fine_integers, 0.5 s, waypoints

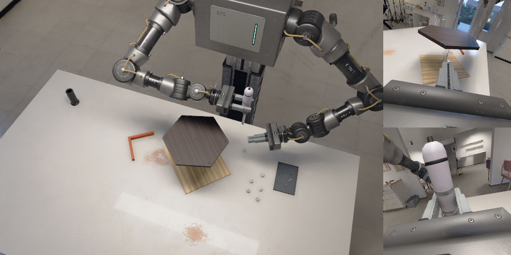R 337 142 384, -9 100 0, 100 9 0, 34. L 360 180 188, 42 -89 -19, -90 -43 0, 2. Base. Camera 1138 277 1402, -50 -24 -83, -40 92 -3
33742,14248,38414,-11456,-12531,-11452,3406,36048,17971,18826,16968,-10755,13996,204,0,0,0

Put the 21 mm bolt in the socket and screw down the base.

33726,14238,38478,-11368,-12552,-11408,0,37024,15205,21727,16258,-10190,14575,436,-2,0,10
